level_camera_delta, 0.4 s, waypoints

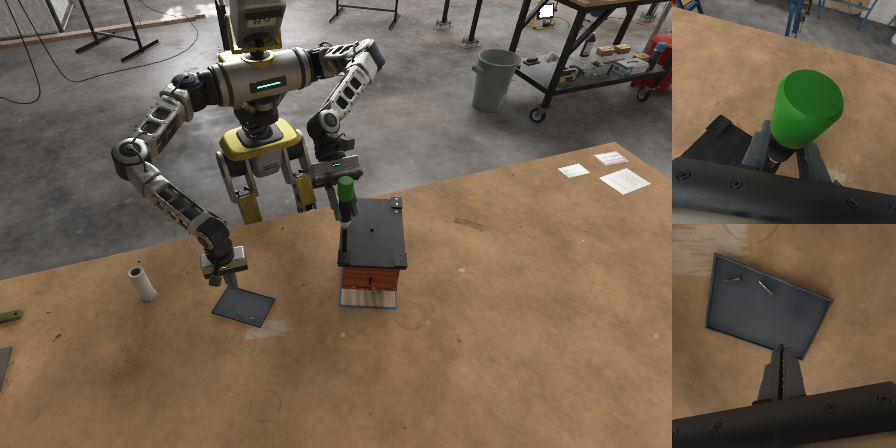R -282 907 676, 5 100 3, -96 5 -26, 2. L 24 625 662, 25 60 -76, -95 0 -32, 29. Base. Camera 960, 0 71 71, 100 0 0

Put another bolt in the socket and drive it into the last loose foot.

R538480518511471482501 L500505500501500500471 B500500500
